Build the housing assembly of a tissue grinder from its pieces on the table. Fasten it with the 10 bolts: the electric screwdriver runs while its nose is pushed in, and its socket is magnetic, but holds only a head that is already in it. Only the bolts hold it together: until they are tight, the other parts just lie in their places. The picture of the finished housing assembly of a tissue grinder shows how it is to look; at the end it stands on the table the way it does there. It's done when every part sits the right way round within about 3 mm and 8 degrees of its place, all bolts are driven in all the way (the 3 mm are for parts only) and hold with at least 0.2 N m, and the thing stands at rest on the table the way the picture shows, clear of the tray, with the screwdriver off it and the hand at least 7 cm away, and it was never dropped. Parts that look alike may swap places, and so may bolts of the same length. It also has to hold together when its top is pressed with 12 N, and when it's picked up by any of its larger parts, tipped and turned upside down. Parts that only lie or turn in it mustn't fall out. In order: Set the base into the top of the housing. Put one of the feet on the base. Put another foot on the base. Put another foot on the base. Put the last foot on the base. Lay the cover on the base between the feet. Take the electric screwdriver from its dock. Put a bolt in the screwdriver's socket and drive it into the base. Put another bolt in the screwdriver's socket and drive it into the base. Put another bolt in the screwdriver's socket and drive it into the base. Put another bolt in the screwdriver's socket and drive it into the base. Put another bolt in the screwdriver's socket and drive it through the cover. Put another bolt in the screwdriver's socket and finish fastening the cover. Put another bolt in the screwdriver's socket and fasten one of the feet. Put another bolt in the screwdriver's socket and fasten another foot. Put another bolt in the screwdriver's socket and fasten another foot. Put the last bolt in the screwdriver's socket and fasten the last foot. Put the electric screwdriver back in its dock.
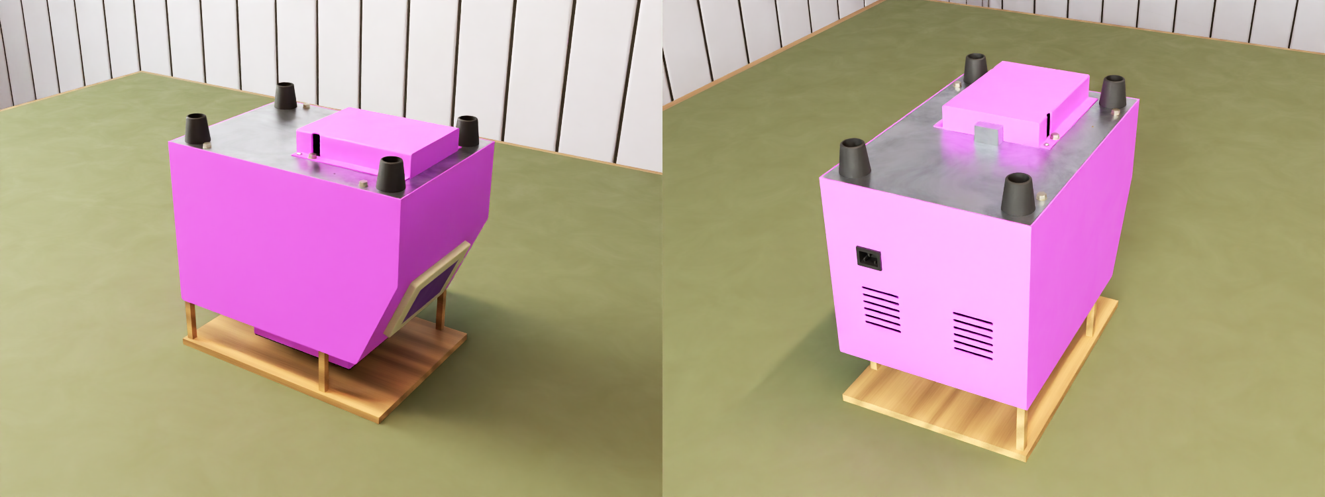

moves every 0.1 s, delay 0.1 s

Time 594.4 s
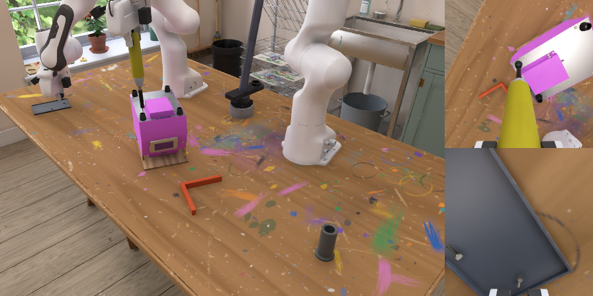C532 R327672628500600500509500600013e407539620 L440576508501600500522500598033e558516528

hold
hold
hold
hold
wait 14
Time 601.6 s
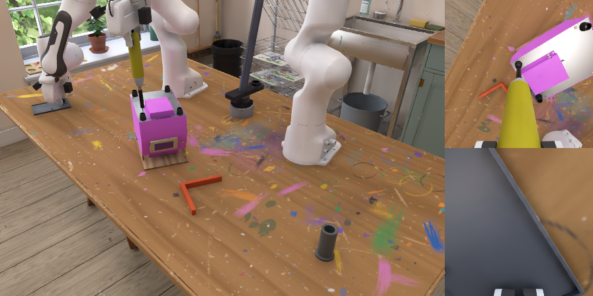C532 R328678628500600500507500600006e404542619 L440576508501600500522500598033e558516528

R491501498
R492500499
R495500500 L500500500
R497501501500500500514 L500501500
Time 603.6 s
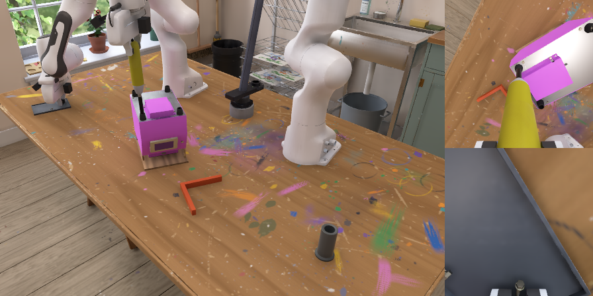C532 R328679627500600500507500600011e404542619 L439582508501600500522500598033e556516527

hold
hold
hold
hold
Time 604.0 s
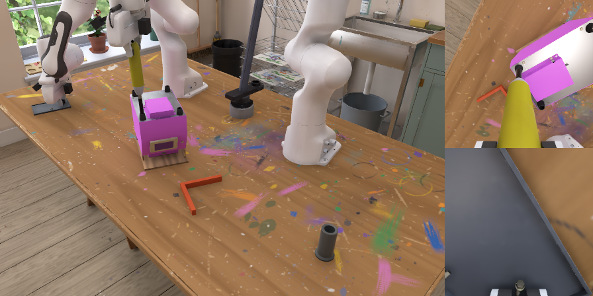C532 R328679627500600500507500600011e404542619 L439583508501600499522500598033e556516527

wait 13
R500501500
hold
R501501500
hold
hold
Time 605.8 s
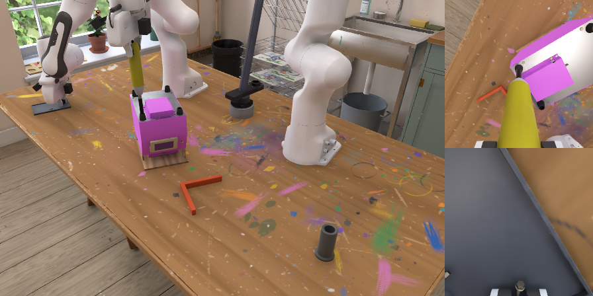C532 R328679627500600500507500600011e404543619 L439583508501600499522500598033e556516527

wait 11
R500500500500500500497
Re501501497 L501502501
R500500500500500500497 L501503501
L501504501
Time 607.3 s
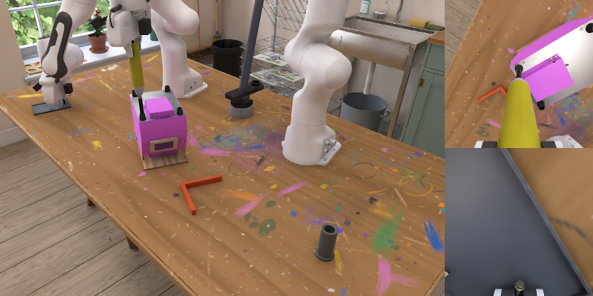C532 R328679627500600500507500600002e404543619 L439583508501600499522501598033e557516528

L501504500
L501504500
hold
hold
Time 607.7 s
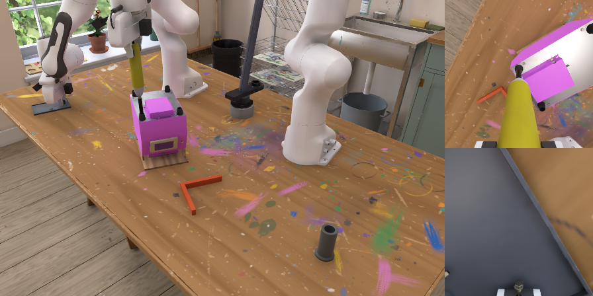C532 R328679627500600500507500600002e404543619 L439584508500600499522501598033e557516528

hold
hold
hold
L501504500
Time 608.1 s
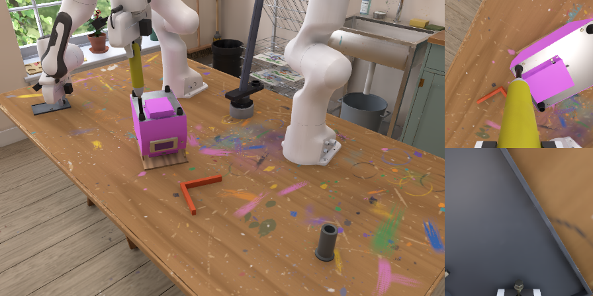C532 R328679627500600500507500600002e404543619 L439584508500600499522501598033e557516528

L500504500
L500505500
R500496499 L501505499
R500490499
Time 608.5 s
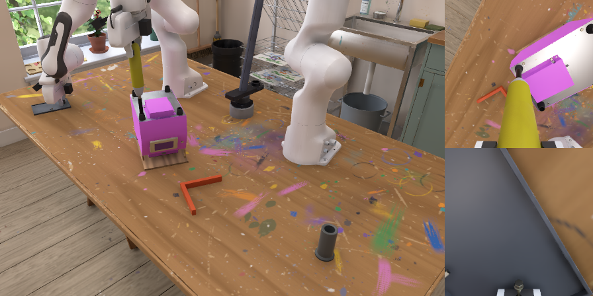C532 R328679627500600500507500600002e404543619 L439584508500600499522500598033e557516528

R500483498499502500500
R502479497499505499500
R499505500500499500500 L500500500500500500500
hold
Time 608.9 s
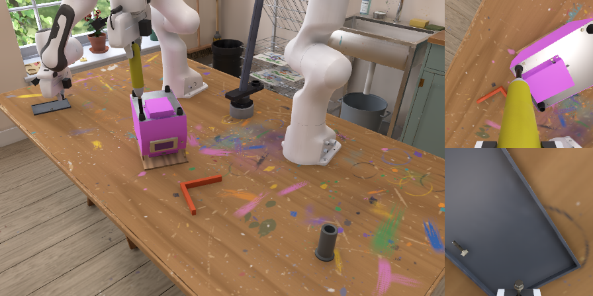C532 R328672626500600499510501599002e408538621 L439584507500600500522500598033e557516528

hold
hold
hold
hold
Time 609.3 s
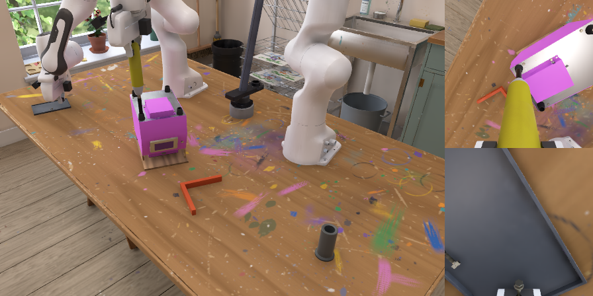C532 R328676627500600499507501600002e405541620 L439583508500600500522501598033e557516528

hold
hold
hold
hold
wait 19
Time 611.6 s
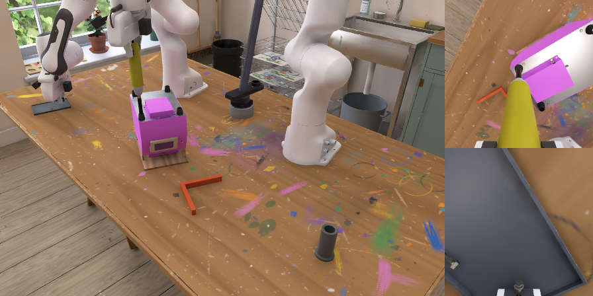C532 R328676627500600499507501600002e405541620 L439583508500600500522501598033e557516528

hold
hold
hold
hold
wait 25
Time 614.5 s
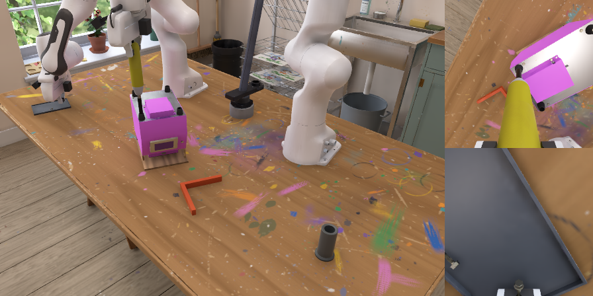C532 R328676627500600499507501600002e405541620 L439583508500600500522501598033e557516528

hold
hold
hold
hold
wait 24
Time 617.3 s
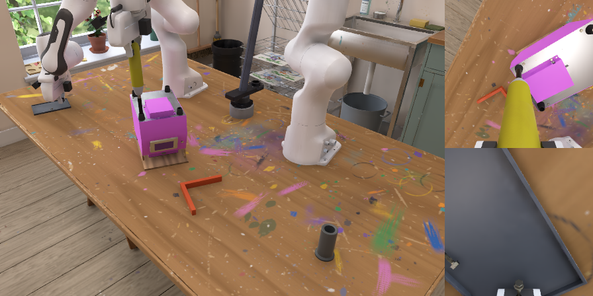C532 R328676627500600499507501600002e405541620 L439583508500600500522501598033e557516528

hold
hold
hold
hold
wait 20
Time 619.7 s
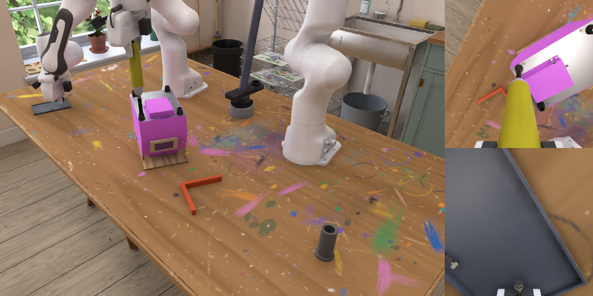C532 R328676627500600499507501600002e405541620 L439583508500600500522501598033e557516528

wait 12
L500501500
hold
L500500500
L500499499
L500499499
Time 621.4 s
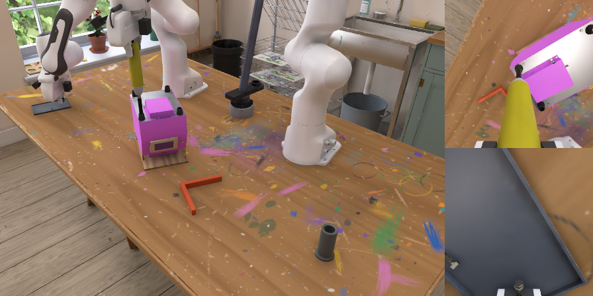C532 R328676627500600499507501600002e405541620 L439583508500600499522501598033e557516528

hold
L501499500
L502499500
L502499500
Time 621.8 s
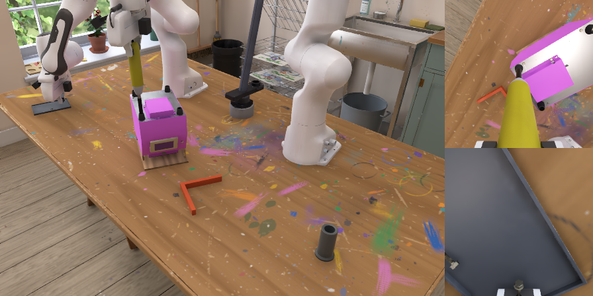C532 R328676627500600499507501600002e405541620 L439583507500600500522500598033e557516528

L502498500
hold
hold
L500497500
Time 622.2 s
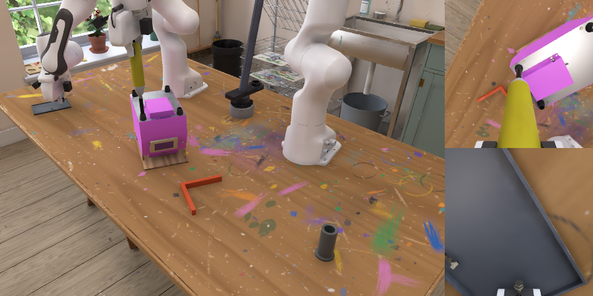C532 R328676627500600499507501600002e405541620 L440583507500600500522500598033e558516528

L500495500
L500494501
L500494501
L501492500
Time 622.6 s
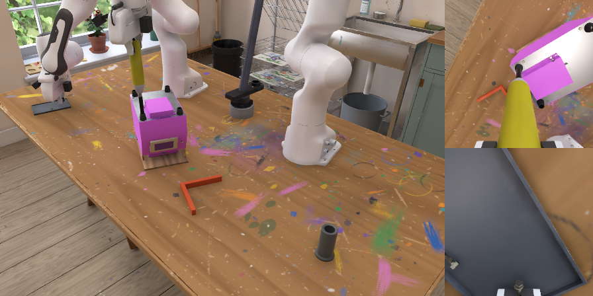C532 R328676627500600499507501600002e405541620 L440581507500600500522501598033e558516528

L500489499
L500490499
L500493500
hold
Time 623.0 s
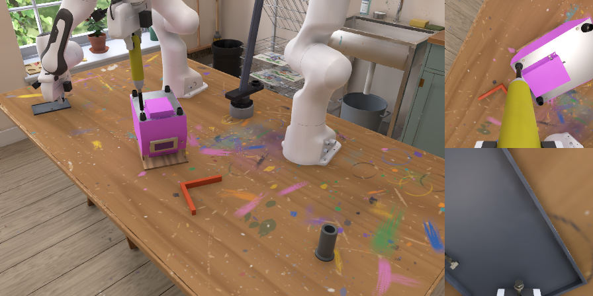C532 R328676627500600499507501600002e405541620 L440578507500600500522501598033e558516528

hold
hold
hold
hold
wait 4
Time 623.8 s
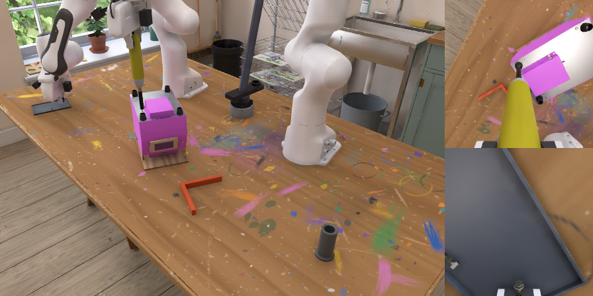C532 R328676627500600499507501600002e405541620 L440577507500600500522500598033e558516528

hold
hold
hold
hold
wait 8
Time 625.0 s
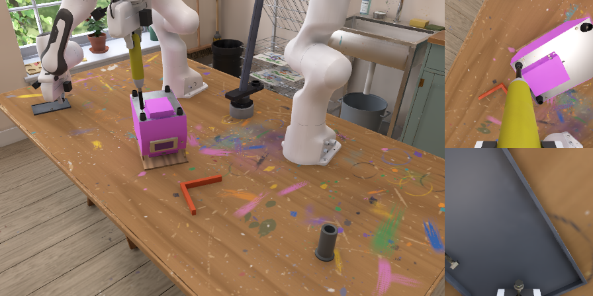C532 R328676627500600499507501600002e405541620 L440577507500600500522500598033e558516528

hold
hold
hold
hold
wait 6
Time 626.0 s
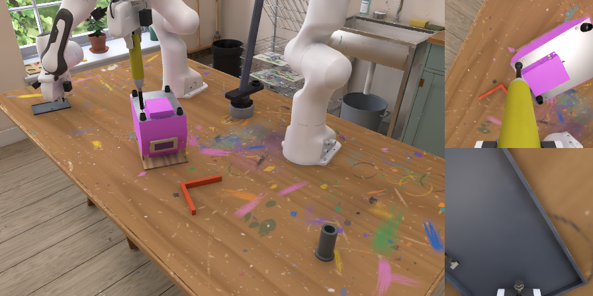C532 R328676627500600499507501600002e405541620 L440577507500600500522500598033e558516528

hold
hold
hold
hold
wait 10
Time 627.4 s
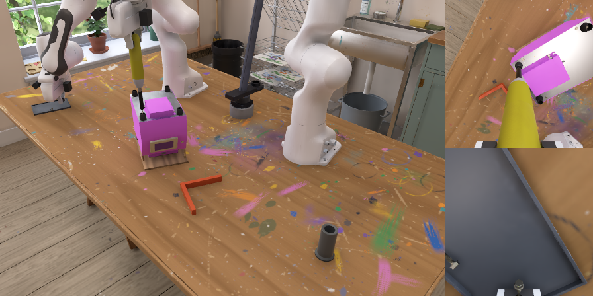C532 R328676627500600499507501600002e405541620 L440577507500600500522500598033e558516528

hold
hold
hold
hold
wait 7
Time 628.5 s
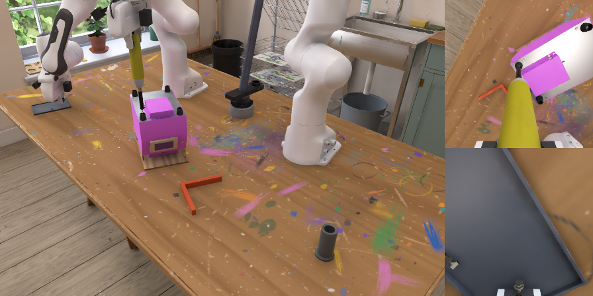C532 R328676627500600499507501600002e405541620 L440577507500600500522500598033e558516528

hold
hold
hold
hold
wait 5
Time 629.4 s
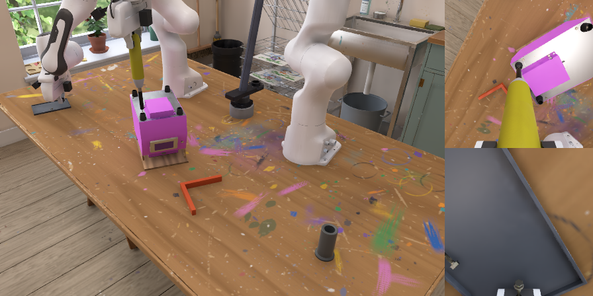C532 R328676627500600499507501600002e405541620 L440577507500600500522500598033e558516528

hold
hold
hold
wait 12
L500500500
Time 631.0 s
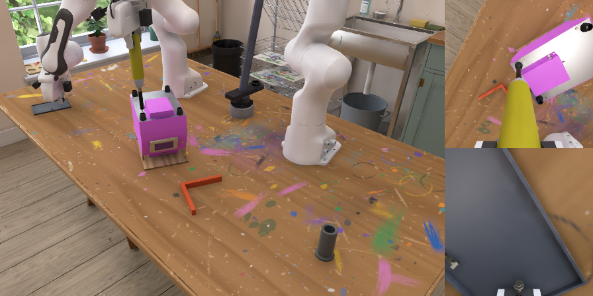C532 R328676627500600499507501600002e405541620 L440577507500600500522500598033e558516528

L500501500
L500503500
L499505500
L499506500
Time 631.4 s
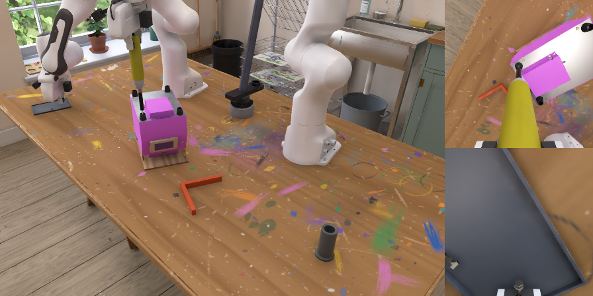C532 R328676627500600499507501600002e405541620 L440578507500600500522501598033e558516528

L500506500
L500504500
L501503500
L501502500
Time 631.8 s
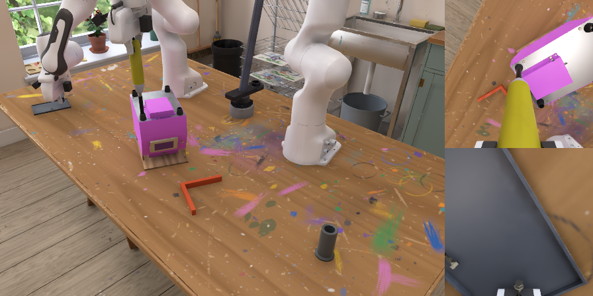C532 R328676627500600499507501600002e405541620 L440581507500600499522501598033e558516528

L500503500
L500504500
L500505500
L501505500
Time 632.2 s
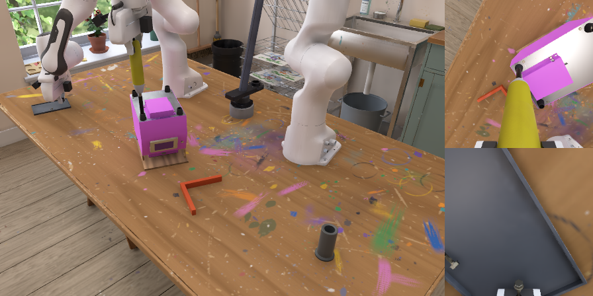C532 R328676627500600499507501600002e405541620 L440581507500600499522501598033e558516528

L501506500
L501507500
L500507500
L500506499
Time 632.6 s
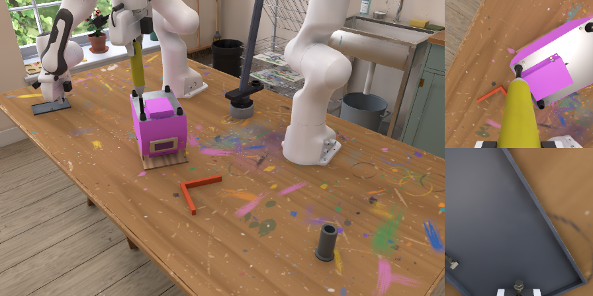C532 R328676627500600499507501600002e405541620 L440583507500600500522500598033e558516528

L499502500
hold
hold
hold
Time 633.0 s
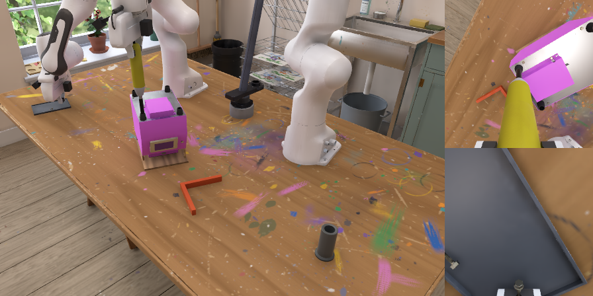C532 R328676627500600499507501600002e405541620 L440584507500600500522500598033e558516528

hold
hold
hold
hold
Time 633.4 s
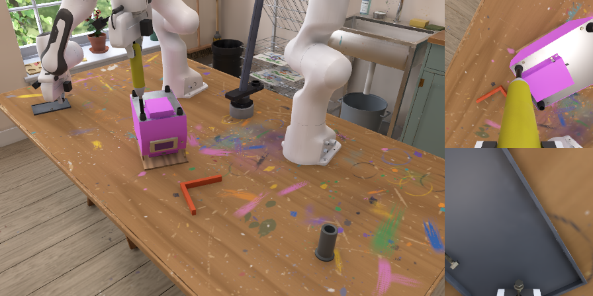C532 R328676627500600499507501600002e405541620 L440584507500600500522500598033e558516528

hold
hold
hold
hold
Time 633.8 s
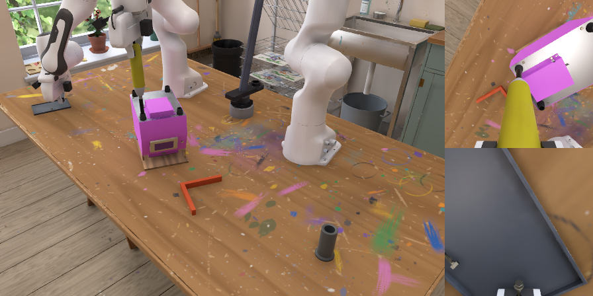C532 R328676627500600499507501600002e405541620 L440584507500600500522500598033e558516528

hold
hold
hold
hold
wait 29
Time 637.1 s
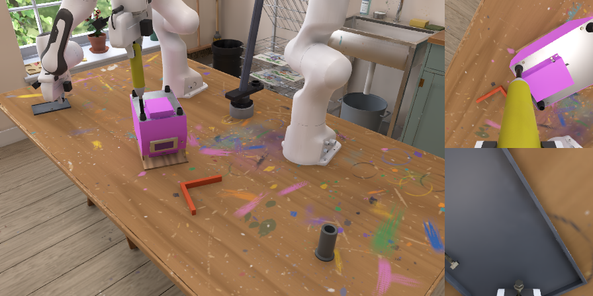C532 R328676627500600499507501600002e405541620 L440584507500600500522500598033e558516528

hold
hold
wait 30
R500499500
R500496500 L500503500
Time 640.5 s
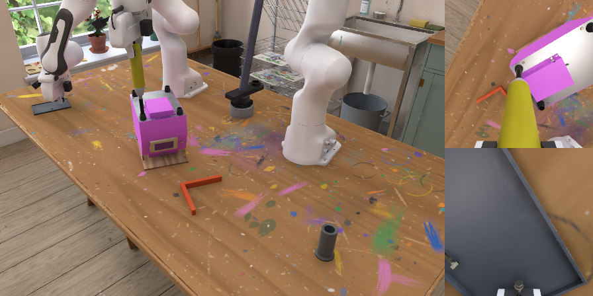C532 R328676627500600499507501600002e405541620 L440584507500600500522500598033e558516528

R500491499
R501484499 L501503500
R502478497500503500500
R505475492497510498500e517485505 L502503500
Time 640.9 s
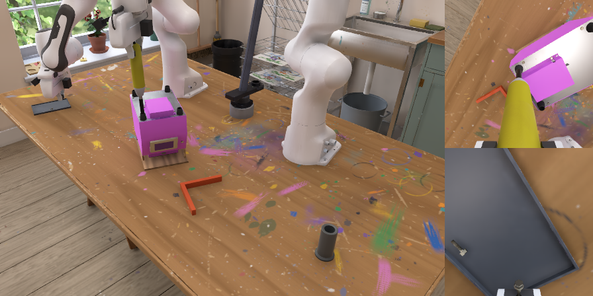C532 R329671626500600499508501600002e407538621 L440584507500600500522500598033e558516528

R510477485495519495500
R515480477493530492500
R519483471491538489500
R521483469491543486500 L500503499
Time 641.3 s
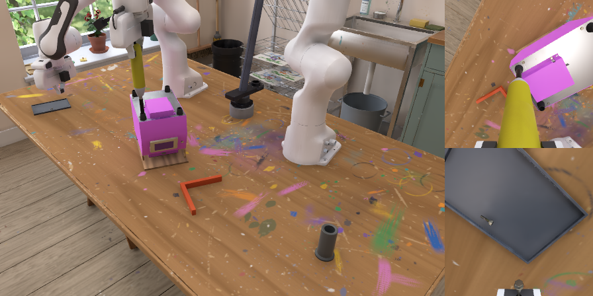C532 R333662619507599489542507590002e414532624 L440584507499600500522501598033e558516528

R523483468492545483500 L500504500
R525483467493544480500e512491508
R526484467494543477500
R525484467495542475500
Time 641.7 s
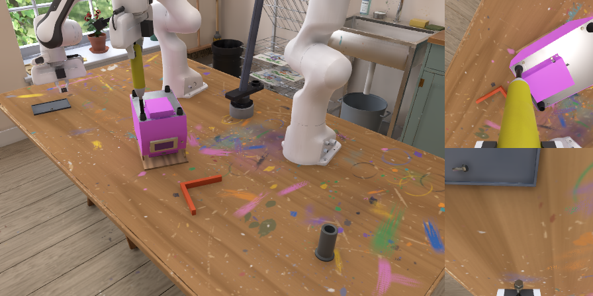C532 R343655605518593470590497544002e420527628 L440584507499600500522500598033e558516528

R524483467497541474500
R525483466498540472500
R526483467499538469500
R526483467500536467500
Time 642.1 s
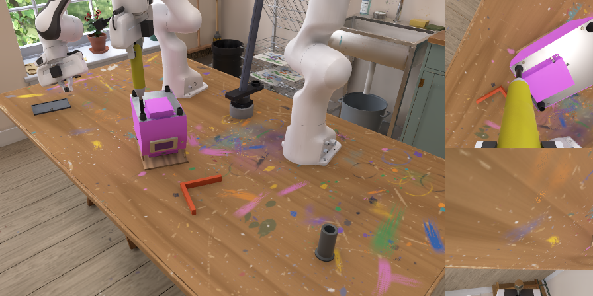C532 R354648590529582451590460485002e424524633 L440584507499600500522500598033e558516528

R525482466502535466500 L500503500
R525482466503533464500
R525482466503531462500 L501503500
R524482468504529461500 L501504500
